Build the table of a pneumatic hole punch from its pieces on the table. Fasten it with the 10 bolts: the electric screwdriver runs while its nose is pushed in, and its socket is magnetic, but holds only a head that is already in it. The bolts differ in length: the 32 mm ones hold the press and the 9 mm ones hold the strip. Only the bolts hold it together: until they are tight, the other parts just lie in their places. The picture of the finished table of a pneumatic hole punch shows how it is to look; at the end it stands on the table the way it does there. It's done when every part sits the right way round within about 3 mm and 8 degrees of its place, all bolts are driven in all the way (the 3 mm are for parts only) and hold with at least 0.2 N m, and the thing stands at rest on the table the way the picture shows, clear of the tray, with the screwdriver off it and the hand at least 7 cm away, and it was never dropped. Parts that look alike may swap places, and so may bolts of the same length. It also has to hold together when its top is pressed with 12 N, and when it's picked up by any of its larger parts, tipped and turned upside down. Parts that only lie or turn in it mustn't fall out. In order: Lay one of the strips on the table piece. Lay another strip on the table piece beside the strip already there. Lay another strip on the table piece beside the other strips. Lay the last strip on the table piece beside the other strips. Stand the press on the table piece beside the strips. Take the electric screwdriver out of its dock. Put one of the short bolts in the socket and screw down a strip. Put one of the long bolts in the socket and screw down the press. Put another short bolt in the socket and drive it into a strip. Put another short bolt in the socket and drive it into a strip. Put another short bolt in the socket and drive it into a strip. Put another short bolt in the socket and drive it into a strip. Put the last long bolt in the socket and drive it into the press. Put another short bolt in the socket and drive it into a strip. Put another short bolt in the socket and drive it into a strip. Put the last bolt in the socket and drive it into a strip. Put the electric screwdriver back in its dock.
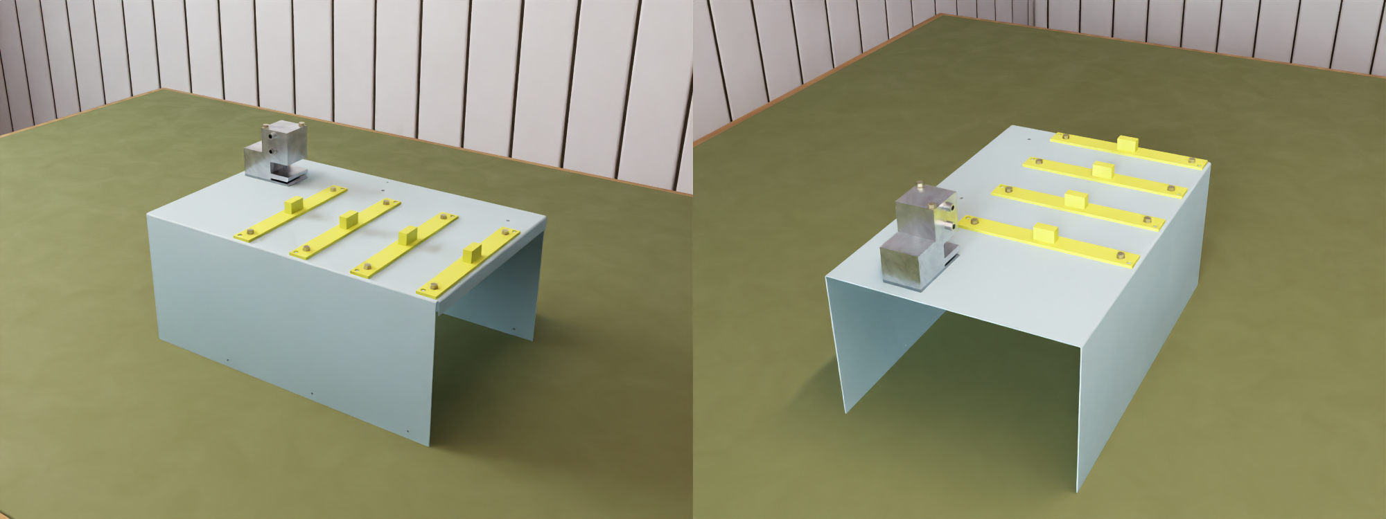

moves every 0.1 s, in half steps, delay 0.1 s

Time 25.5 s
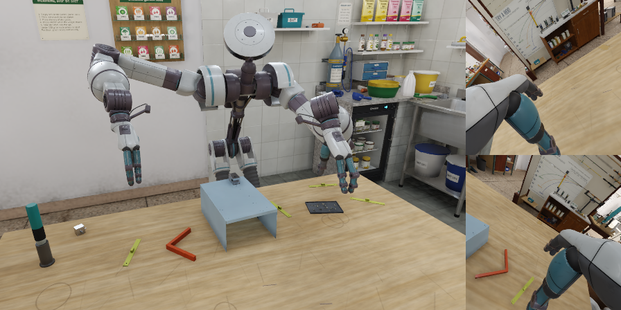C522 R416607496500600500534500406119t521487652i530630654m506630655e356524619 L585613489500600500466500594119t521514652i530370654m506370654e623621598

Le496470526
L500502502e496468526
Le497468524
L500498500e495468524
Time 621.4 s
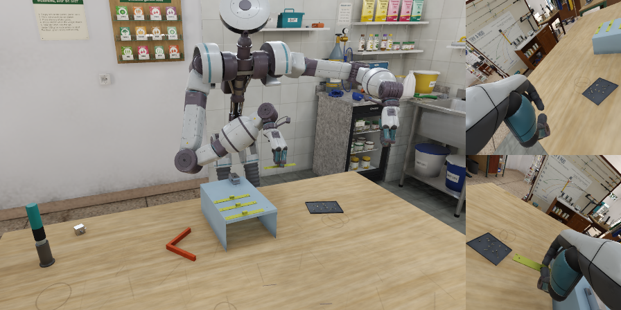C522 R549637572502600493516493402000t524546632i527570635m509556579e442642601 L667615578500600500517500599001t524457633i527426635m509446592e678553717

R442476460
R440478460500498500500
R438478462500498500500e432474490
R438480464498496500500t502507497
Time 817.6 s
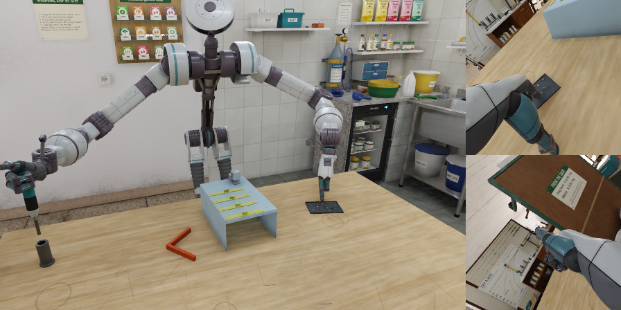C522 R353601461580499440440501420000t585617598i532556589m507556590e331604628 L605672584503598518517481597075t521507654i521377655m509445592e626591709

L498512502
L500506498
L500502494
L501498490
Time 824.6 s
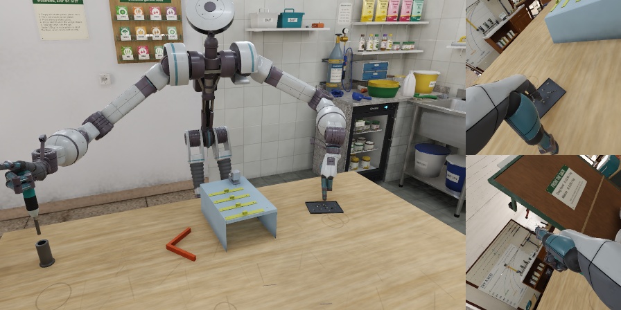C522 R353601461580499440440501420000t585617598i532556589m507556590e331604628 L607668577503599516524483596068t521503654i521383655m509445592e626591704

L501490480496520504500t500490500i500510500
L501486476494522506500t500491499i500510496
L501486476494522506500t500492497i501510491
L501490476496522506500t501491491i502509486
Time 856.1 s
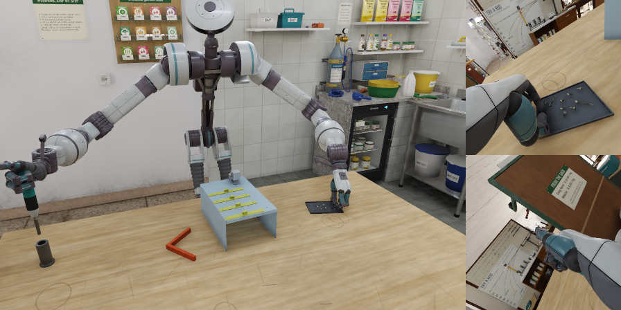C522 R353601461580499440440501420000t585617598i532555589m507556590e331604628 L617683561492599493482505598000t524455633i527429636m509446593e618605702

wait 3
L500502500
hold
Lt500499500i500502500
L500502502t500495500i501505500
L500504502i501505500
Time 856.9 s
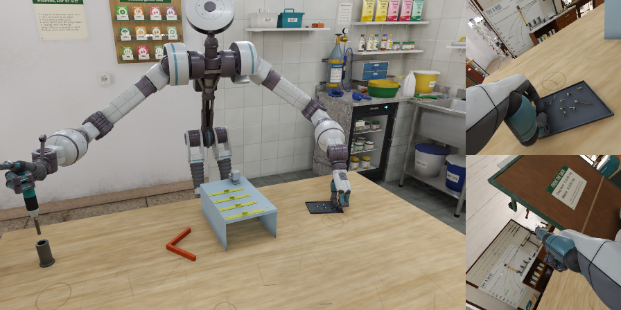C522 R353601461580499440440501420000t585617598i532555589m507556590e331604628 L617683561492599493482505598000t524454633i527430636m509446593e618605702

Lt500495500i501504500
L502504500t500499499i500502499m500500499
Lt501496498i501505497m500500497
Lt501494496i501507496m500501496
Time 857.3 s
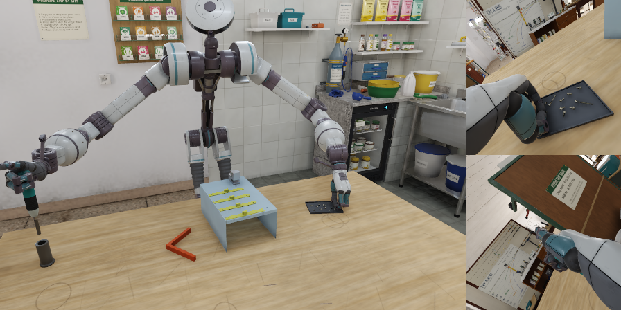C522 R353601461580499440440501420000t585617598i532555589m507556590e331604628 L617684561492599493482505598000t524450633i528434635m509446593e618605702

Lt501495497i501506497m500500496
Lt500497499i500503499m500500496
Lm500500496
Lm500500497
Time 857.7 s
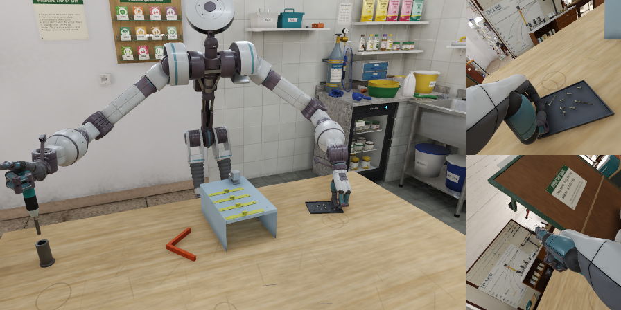C522 R353601461580499440440501420000t585617598i532555589m507556590e331604628 L617684561492599493482505598000t524451633i528435635m509446586e618605702

hold
Le484524505
hold
L498502502
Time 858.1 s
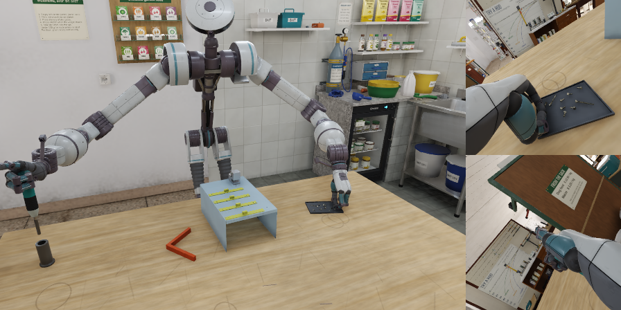C522 R353601461580499440440501420000t585617598i532555589m507556590e331604628 L617684561492599493482505598000t524450633i528435635m509446585e617606702

L500500502m500499499
L500496500m500499497
L502490500
L500486500m500500498
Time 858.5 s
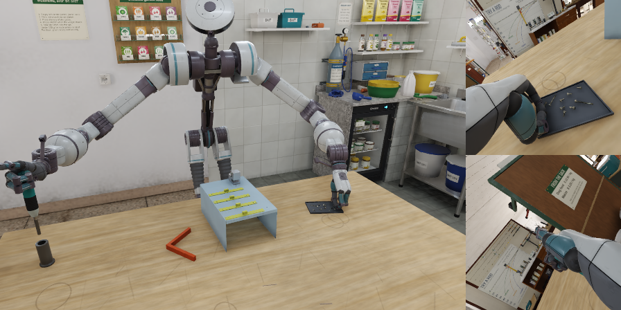C522 R353601461580499440440501420000t585617598i532555589m507556590e331604628 L617683561492599493482505598000t524450633i528435635m509445583e616608703

L500488500
Lm500500499
L500498500
hold
hold
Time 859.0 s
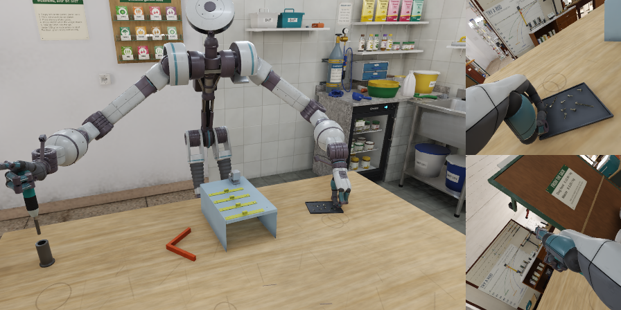C522 R353601461580499440440501420000t585617598i532555589m507556590e331604628 L617681561492599493482505598000t524450633i528435635m509445581e616607703

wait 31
R502498502 L500498500
R508498504 L500494500
R516496507502498502500 L500488500
R527494514502494502500e488488507 L500478500500500502500
R539492520502490502500e485488511 L500468500
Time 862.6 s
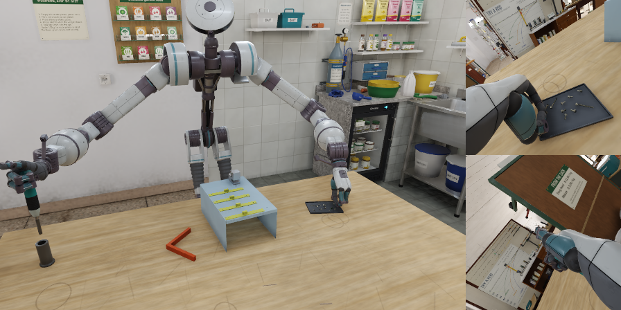C522 R355601461580500440440501420000t585617598i532555589m507556590e331604629 L617680561492599493482505598000t524450633i528435635m509445581e617607703

R553492525502488502500e485490513 L498458500500500508500
R563490526502486502500e485488511 L494454502501500514500
R568488528500486502500e485486511 L492450500501500522500
R570488530500484502500 L484452495500500528500
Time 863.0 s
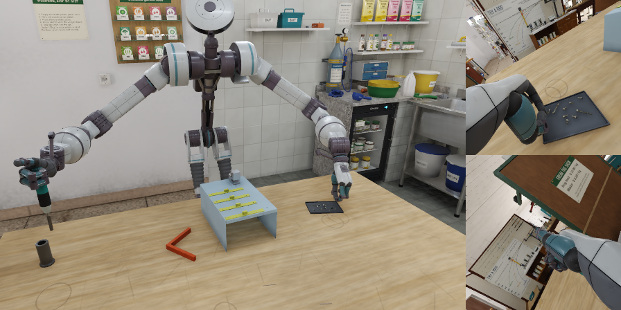C522 R364600466584500446446501416000t585617598i532555589m507556590e329603631 L616673561487599493482504598000t524450633i528435635m509445581e619604704

R572490532502484502500e485486509 L474460492500500536500
R570488532502484502500e486484505 L467464488500500540500
R568486532502484502500e486484503 L457472485502500542500
R568484532500484502500e488484501 L451476483499500544500
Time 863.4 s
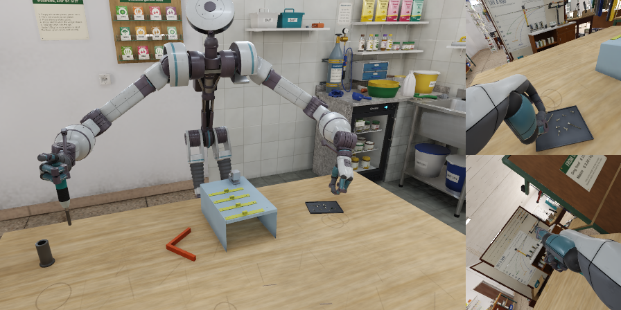C522 R379598473589500455455501411000t585617598i532555589m507556590e327602633 L611664559465593493481500598000t524450633i528435635m509445581e619602702

R568488532502484502500e488484501 L447482485499500544500
R568488532502484502500e490484499 L447482483499500544500
R570486534502484502500e492484498 L445484485502500542500
R570488534500484502500e492484496 L443486487502500542500
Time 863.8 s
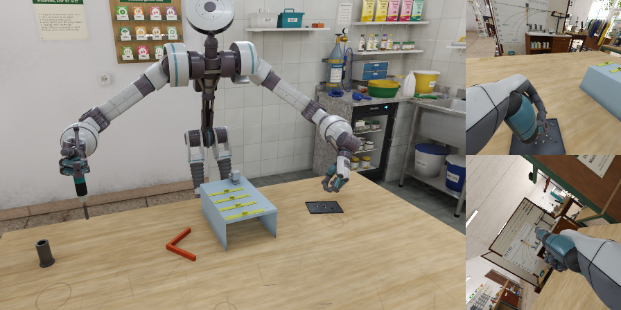C522 R393595479593501464464501407000t585617598i532555589m507556590e325600634 L599659556439579493482495598000t524450633i528435635m509445581e616607698

R572488532500484502500e492484492 L445486487500500542500
R572490530500484502500e495486490 L443488485499500544500t501497498
R572488530502484502500e497484488 L445484483499500544500
R572486530502484502500e497482486 L445482483499500544500
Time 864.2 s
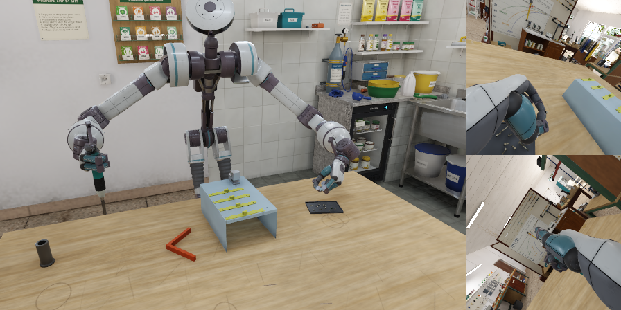C522 R408593486597501474474501403000t585617598i532555589m507556590e324599633 L587655553419558494485489598000t524450633i528435635m509445581e610614695

R570486532500484502500e497484484 L445486485500498542500
R568490532500484502500e497484484 L443490485502498542500
R570488532500484502500e499486482 L443486485500500542500
R572488530500484502500e503486480 L443484485500500542500
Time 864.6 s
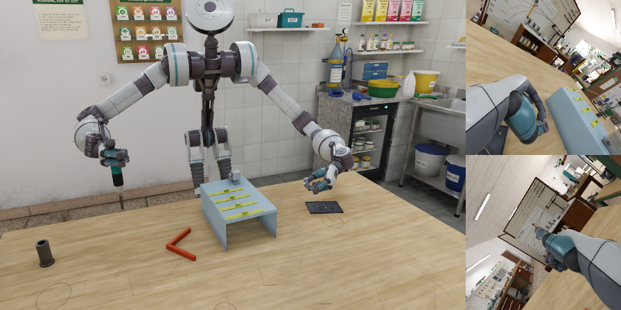C522 R422591493599501485485501401000t585617598i532555589m507556590e325597630 L575651550405532493488485598000t524451633i528435635m509445581e602622691

R572494532502484504500m500500493 L447492487500500540500
R570486532502484504500e503484476 L451490487500500536500
R570486532500484502500e505486476 L460494492500500528500
R570490530500486502500 L470496494501500520500
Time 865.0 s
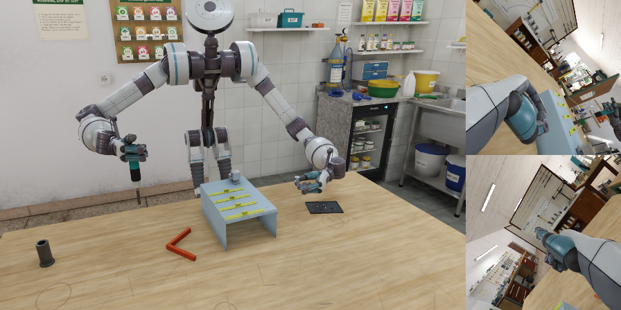C522 R437589500600501496496502400000t585617598i532555589m507555589e326595626 L564647546400505493492483598000t524451633i528435635m509445581e592629687

R568488528500486502500e508488470 L484496497
R570492530500484504500e512492471 L490502499500500506500
R572494532502484502500e514494471
R570484532500486502500e514488469 L500494498
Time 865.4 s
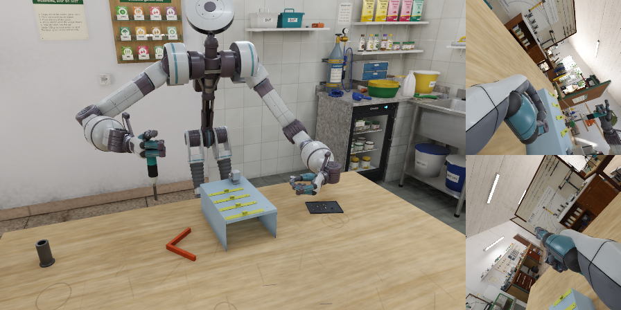C522 R451588506600501506506502400000t585617598i532555589m507555589e329595621 L559647546400495493494482598000t524451633i528435635m509445581e588633686

R570490534500486504500e514488469
R570490532500484504500e516490467
R568486532500484502500e518488465
R568488532500484502500e518488465
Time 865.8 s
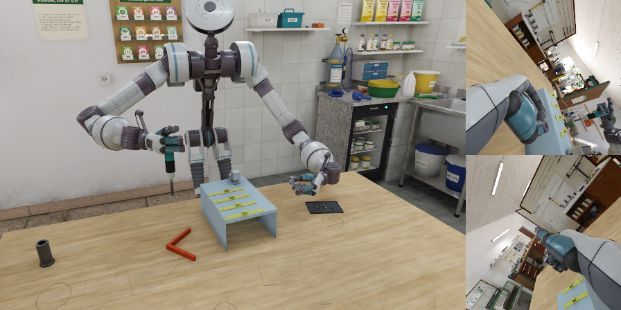C522 R466585513599501516516502401000t585617598i532555589m507555589e333595615 L559646546400495493494482598000t524451633i528435635m509445581e588633686

R570488532500486502500e522490463
R572486530500486502500e526492459
R574488530500486504500e528492460
R572488530500484504500e530492460
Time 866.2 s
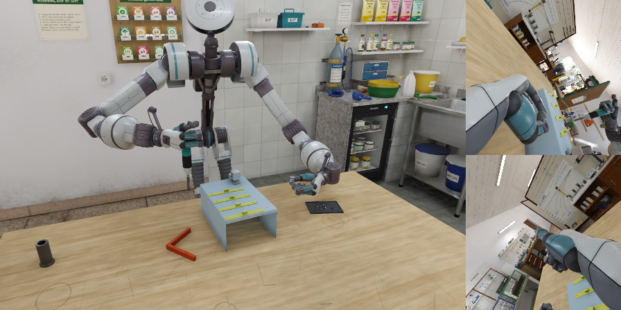C522 R480583520596501527527502404000t585617598i532555589m507555589e338595608 L559646545400495493494482598000t524451633i528435635m509445581e588632685

R572486532500484502500e532494460
R570492532500486502500e534496462
R570496532500486502500e536498462
R572490534498486502500
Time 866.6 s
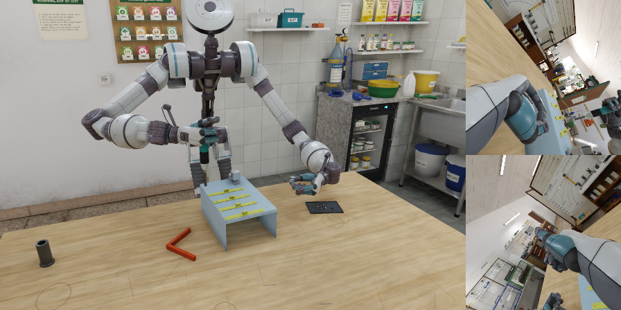C522 R495582527593501537537503407000t585617598i532555589m507555589e345595601 L559646546400495493494482598000t524451633i528435635m509445581e588633686

R572492532498486504500e542498462
R572492530500486504500e546500463
R570492528500484502500e548500463
R570496530500484502500
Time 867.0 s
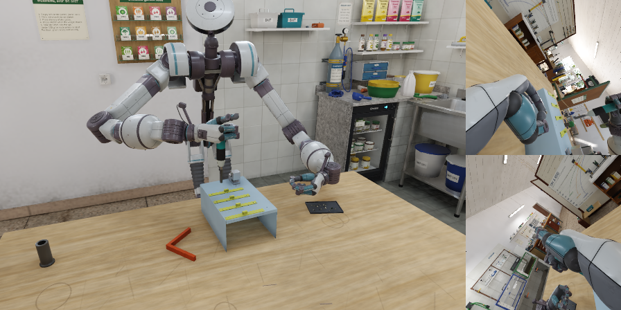C522 R509580534589502546546503411000t585617598i532555589m507555589e354597594 L559646546400495493494482598000t524451633i528435635m509445581e588633686

R570498530498486502500e552502467
R570496530498486502500e552502467
R570492532498486502500
R574494534500486504500
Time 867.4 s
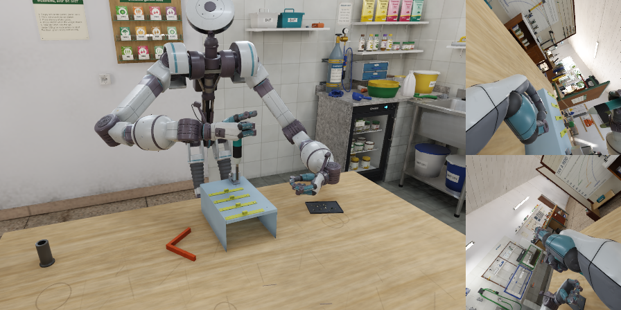C522 R523579540583501555555503417000t585617598i532555589m507555589e366599588 L559646545400495493494482598000t524451633i528435635m509445581e588632685

R576492533500486504500e562498470
R576496533500486502500e566500472
R574500534500486502500e568502474
R572498532498486502500e566500474
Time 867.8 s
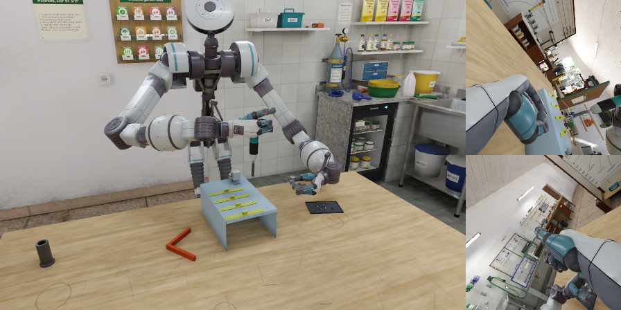C522 R538578547577501564564504423000t585617598i532555589m507555589e379600582 L559646545400495493494482598000t524451633i528435635m509445581e588632685

R572494532498486502500e568498476
R572494532498486502500e569496478
R572496532498486502500
R570496530498486502500e571496482
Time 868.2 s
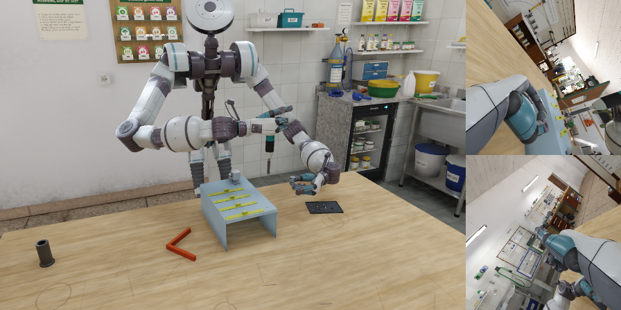C522 R553578554570501572572504430000t585617598i532555589m507555589e393602578 L559646545400495493494482598000t524451633i528435635m509445581e588633686

R564502528498488502500
R557506523498488502500
R543514519500492502500e546502497
R531514514500494502500
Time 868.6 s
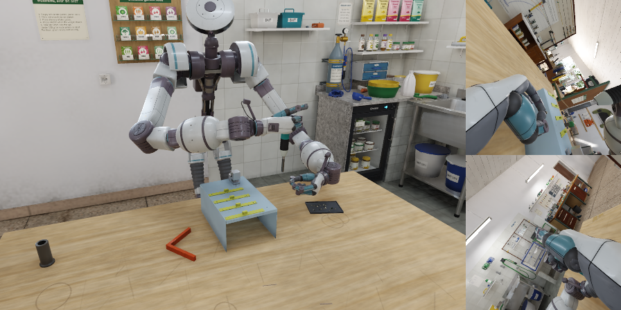C522 R566579560563501578578504437000t585617598i532555589m507555589e407603576 L559646546400495493494482598000t524451633i528435635m509445581e588633686

R518514507498498502500
R508512502
R502508500
R500502500496500502500
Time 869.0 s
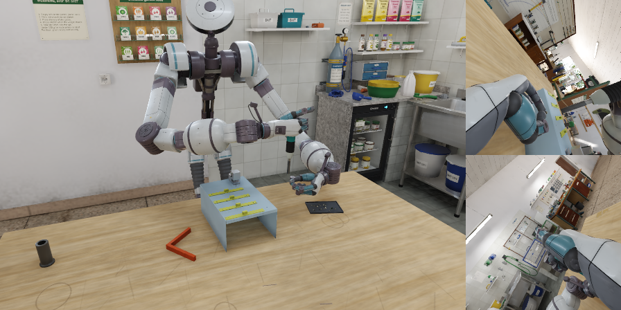C522 R570582562560501580580504440000t585617598i532555589m507555589e413604577 L559646546400495493494482598000t524451633i528435635m509445581e588632686

hold
hold
R500500502
hold
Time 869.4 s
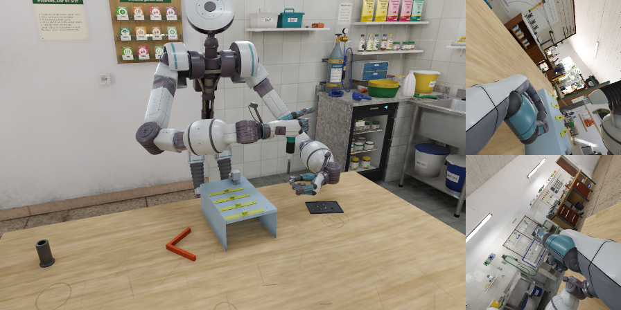C522 R570582562560502580580504440000t585617598i532555589m507555589e413604577 L559646546400495493494482598000t524451633i528435635m509445581e588632686

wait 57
Lt502497499
hold
hold
hold
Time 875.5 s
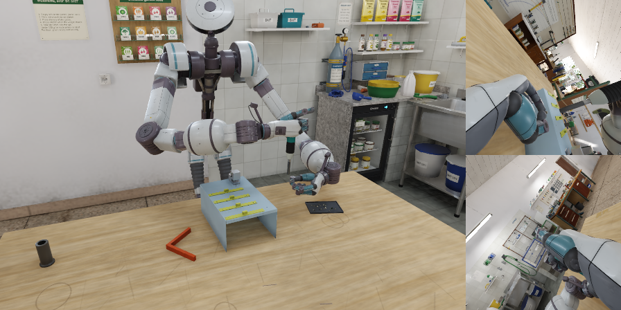C522 R570582562560502580580504440000t585617598i532555589m507555589e413604577 L559646546400495493494482598000t525450633i528435635m509445581e588632686

Lt500497498
hold
hold
hold
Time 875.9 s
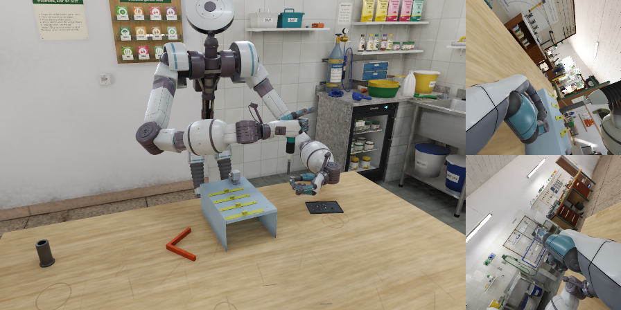C522 R570582562560502580580504440000t585617598i532555589m507555589e413604577 L559646546400495493494482598000t525450633i528435635m509445581e588632686

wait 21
Li501503498
hold
hold
hold
hold
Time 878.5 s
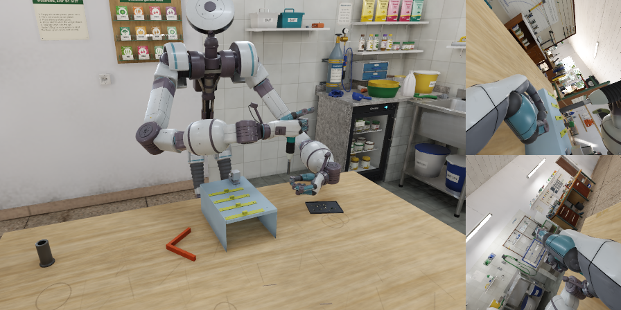C522 R570582562560502580580504440000t585617598i532555589m507555589e413604577 L559646546400495493494482598000t525451633i528435635m509445581e588632686

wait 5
R502500500
R504504500
R508514500
R512522501
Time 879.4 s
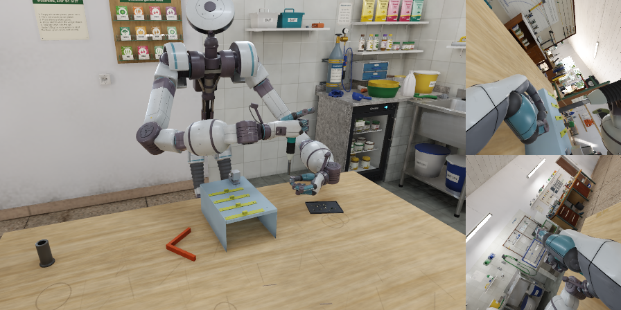C522 R571583562560502580580504440000t585617598i532555589m507555589e413605577 L559646546400495493494482598000t525451633i528435635m509445581e588632686

R514524501e514510505
R514522501e512508503
R508520500
R504516502
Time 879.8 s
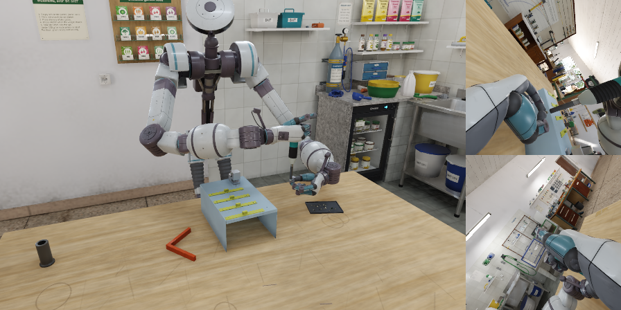C522 R574588562560502580580504440000t585617598i532555589m507555589e416607578 L559646546400495493494482598000t525451633i528435635m509445581e588633686

R502512502
R502512502
R504514502e502502504
R506512502m501501493
